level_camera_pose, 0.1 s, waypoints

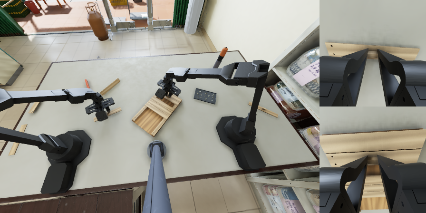R 55 619 437, -1 100 -1, 80 0 -59, 17. L -337 635 319, -1 100 0, 88 1 47, 17. Head -6 60. Camera 652, 0 87 50, 100 0 0
R514655359499600499580500441017 L416659330499600500588501547017 E500500

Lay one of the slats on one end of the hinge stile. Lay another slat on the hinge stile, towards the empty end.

R514655359500600499581499441029 L416659330499600500588501547013
